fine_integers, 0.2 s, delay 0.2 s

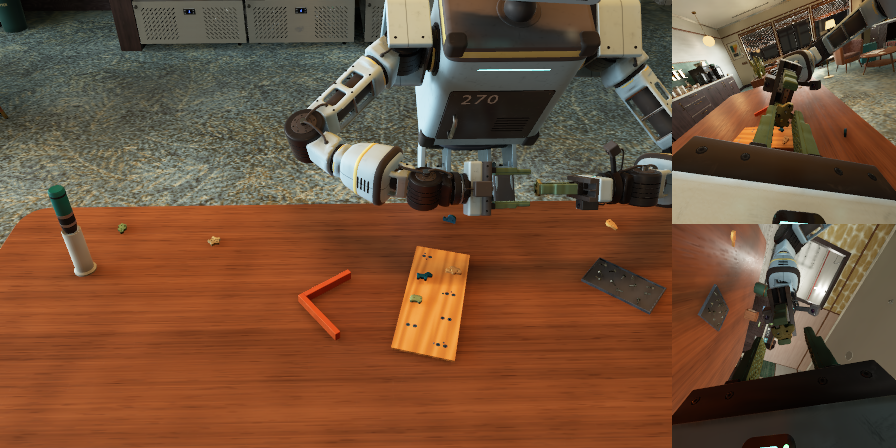R 467 -32 197, 0 100 0, -55 0 84, 55. L 468 9 194, 0 -100 0, -86 0 -50, 23. Base. Camera 1445 -440 893, -78 1 -63, 2 100 0
46721,-3209,19654,-5669,18970,18917,5469,46772,874,19411,9141,-15850,15857,2326,0,0,0

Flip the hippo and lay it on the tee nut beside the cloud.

46726,-3154,19625,-5671,18984,18896,4469,46776,924,19427,9154,-15855,15845,1721,2,-1,0
